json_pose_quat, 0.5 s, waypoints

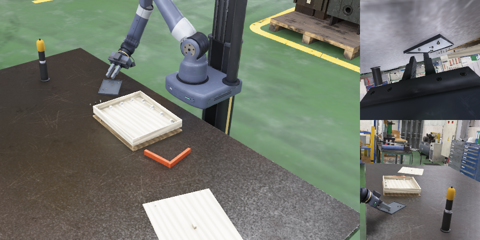R 349 -296 34, 80 25 -54, -30 95 -1, 20. Base. Camera 1514 1369 1062, -60 -59 -54, -73 68 5
{"arm": {"position": [0.349, -0.296, 0.034], "rotation": [0.475, -0.135, 0.866, 0.071], "gripper": 0.020}, "base": [0.000, 0.000, 0.000]}

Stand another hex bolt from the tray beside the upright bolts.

{"arm": {"position": [0.357, -0.291, 0.025], "gripper": 0.010}}
